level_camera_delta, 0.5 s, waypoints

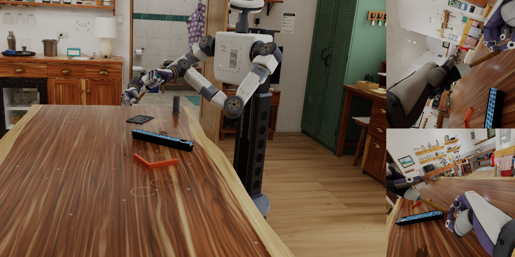R -264 446 1934, 50 50 -71, -72 -20 -66, 0, tips 18 40 105, 19 53 107, 7 45 63, -10 43 56, -22 41 51. L -184 351 1836, -24 68 -69, 88 46 15, 0, tips 65 -96 78, 21 -35 84, 5 -31 73, -11 -29 66, -27 -30 61. Base. Camera 574, 1 28 96, 100 -5 0

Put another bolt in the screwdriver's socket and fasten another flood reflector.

R502500500519474486500t500505498i501496498m500500500r500500501l500500501 L489494498483523512500t499501502i500500495m500497494r499497496l500499499
